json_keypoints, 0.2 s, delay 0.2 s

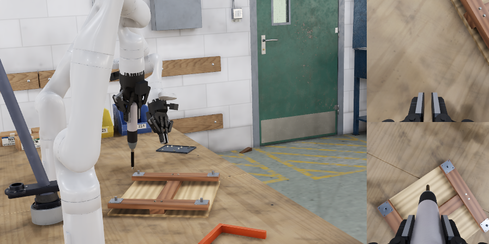R 281 30 283, 0 28 -96, 89 43 13, 32. L 474 360 110, -1 -46 -89, -84 -48 26, 9. Camera -75 -1509 584, 31 93 -21, 94 -33 -5
{"right": {"points": [281.0, -3.9, 398.6, 258.2, 18.3, 280.1, 304.4, 40.7, 286.7]}, "left": {"points": [475.0, 415.8, 216.1, 462.3, 353.2, 113.6, 486.4, 366.9, 106.2]}}

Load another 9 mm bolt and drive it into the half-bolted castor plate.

{"right": {"points": [218.2, -30.9, 405.1, 209.1, -20.2, 285.5, 227.9, -13.5, 286.3]}, "left": {"points": [518.2, 447.8, 214.3, 507.7, 395.6, 105.7, 525.6, 417.9, 97.4]}}
